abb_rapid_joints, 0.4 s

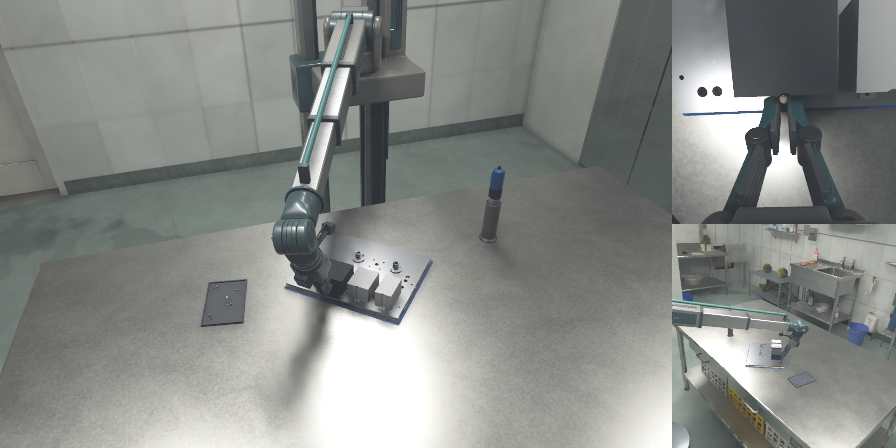R joints 24 79 230 230 8 -103 -162, 807 -298 44, -31 28 -91, 67 75 0, 6. Torso joints 690. Base. Camera 1682 -464 831, -80 19 -57, 25 97 -4
MoveAbsJ [23.6,79.4,229.9,229.6,7.7,-103.2,-161.7], vmax, fine, tool0;
g_MoveTo 6.1;
Set_torso [690.0];
Set_base [0.0,0.0,0.0];

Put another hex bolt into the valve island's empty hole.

MoveAbsJ [23.5,79.1,232.4,232.1,7.7,-103.9,-162.0], vmax, fine, tool0;
g_MoveTo 3.9;
